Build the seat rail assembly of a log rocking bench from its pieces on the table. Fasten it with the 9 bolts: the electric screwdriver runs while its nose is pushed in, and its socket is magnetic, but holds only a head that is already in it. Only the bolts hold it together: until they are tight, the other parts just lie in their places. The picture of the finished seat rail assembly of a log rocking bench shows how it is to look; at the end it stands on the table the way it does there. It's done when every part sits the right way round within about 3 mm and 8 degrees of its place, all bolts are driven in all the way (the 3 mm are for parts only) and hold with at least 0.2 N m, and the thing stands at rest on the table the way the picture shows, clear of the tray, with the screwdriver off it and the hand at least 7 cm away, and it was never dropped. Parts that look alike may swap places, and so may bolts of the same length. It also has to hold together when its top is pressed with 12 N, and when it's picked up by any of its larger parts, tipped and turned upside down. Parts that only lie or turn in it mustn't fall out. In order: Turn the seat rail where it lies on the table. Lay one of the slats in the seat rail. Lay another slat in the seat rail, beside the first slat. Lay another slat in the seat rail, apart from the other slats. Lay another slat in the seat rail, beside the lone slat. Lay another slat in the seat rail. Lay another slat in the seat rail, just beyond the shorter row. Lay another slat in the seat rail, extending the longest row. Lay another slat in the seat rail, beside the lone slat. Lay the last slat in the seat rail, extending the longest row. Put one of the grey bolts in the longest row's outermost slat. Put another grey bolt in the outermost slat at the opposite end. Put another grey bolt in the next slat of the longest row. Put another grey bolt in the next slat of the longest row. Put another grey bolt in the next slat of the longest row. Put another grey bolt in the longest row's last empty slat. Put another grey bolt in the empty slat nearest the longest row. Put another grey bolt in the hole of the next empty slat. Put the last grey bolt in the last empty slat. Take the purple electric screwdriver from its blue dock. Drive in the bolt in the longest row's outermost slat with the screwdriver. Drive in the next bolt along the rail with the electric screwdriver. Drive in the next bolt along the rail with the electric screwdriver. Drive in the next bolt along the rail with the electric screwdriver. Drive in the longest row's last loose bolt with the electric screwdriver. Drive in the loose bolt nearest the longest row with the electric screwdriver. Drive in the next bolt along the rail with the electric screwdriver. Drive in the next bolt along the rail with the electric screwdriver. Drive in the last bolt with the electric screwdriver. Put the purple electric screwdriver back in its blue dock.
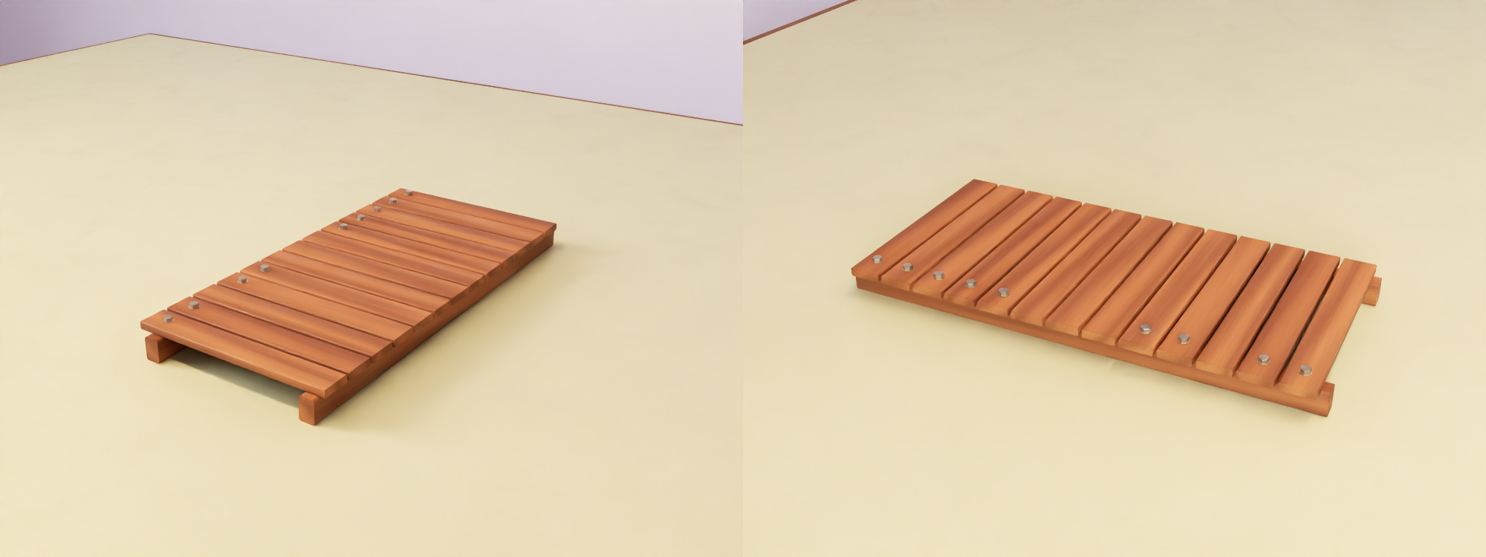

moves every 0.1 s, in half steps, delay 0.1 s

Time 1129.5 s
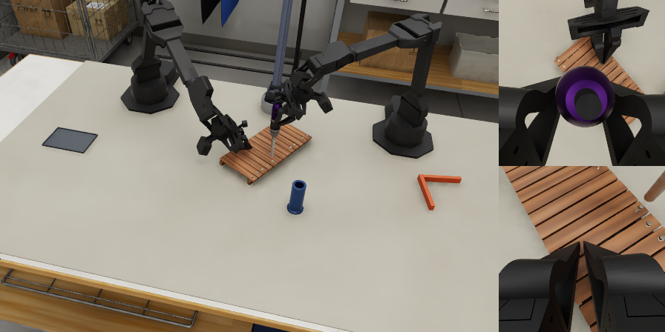C544 R504717496563576516532494405004 L520682482457590498494500600029

hold
hold
hold
hold
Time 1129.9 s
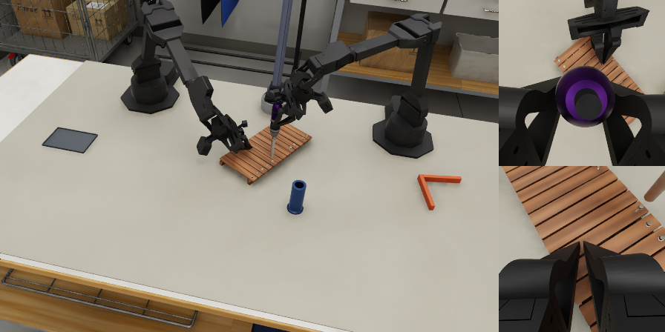C544 R504717496563576516532494405004 L520682482457590498494500600029

hold
hold
hold
hold
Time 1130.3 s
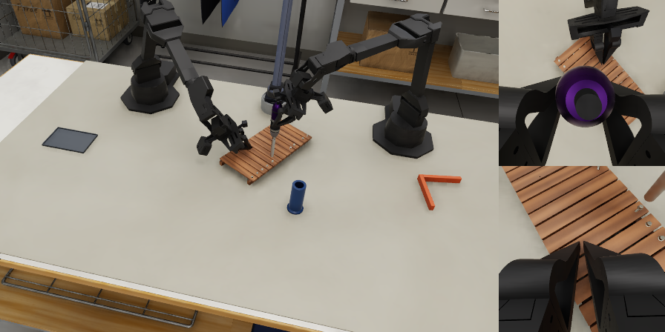C544 R504717496563576516532494405004 L520682482457590498494500600029

hold
hold
hold
hold
